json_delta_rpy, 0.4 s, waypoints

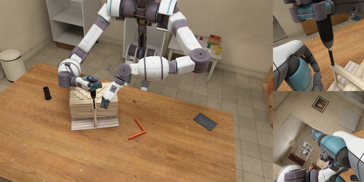R 703 -11 382, -57 82 10, 82 57 3, 0, tips 85 117 98, 32 56 89, 7 49 77. L 723 -7 203, 0 -26 -97, -100 0 0, 0, tips 24 -46 133, 27 -70 136, 9 -54 93. Base. Camera 1587 381 1150, -74 -17 -65, -29 95 8

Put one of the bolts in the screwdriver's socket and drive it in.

{"right": {"position": {"x": -0.1, "y": 0.6, "z": -3.0}, "rotation": {"roll": -0.2, "pitch": -0.2, "yaw": 0.0}, "thumb": {"thumb_x": -0.9, "thumb_y": 0.2, "thumb_z": 0.6}, "index": {"index_x": 0.9, "index_y": 1.2, "index_z": -2.8}, "middle": {"middle_x": 0.0, "middle_y": 2.3, "middle_z": -4.6}}, "left": {"position": {"x": -0.4, "y": 0.2, "z": -0.1}, "thumb": {"thumb_x": 0.0, "thumb_y": 0.1, "thumb_z": 0.0}, "index": {"index_x": 0.0, "index_y": 0.6, "index_z": -0.1}, "middle": {"middle_x": -0.8, "middle_y": -0.7, "middle_z": -0.2}}}
